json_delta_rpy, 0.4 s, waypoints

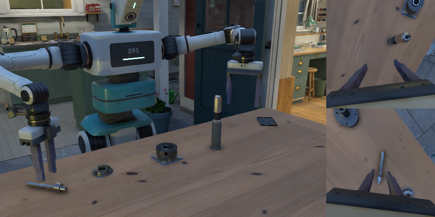R 372 -439 59, 0 0 -100, -63 77 0, 44. L 462 325 183, 0 0 -100, -87 -50 0, 100. Base. Camera 1305 -593 540, -81 51 -30, 54 84 -1

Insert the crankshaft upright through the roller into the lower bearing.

{"right": {"position": {"x": 4.0, "y": 3.0, "z": -43.7}, "rotation": {"roll": 0.0, "pitch": 0.1, "yaw": 0.9}, "grip": 0.25}, "base": {"forward": -0.1, "left": 0.0, "turn_left": 0.0}}
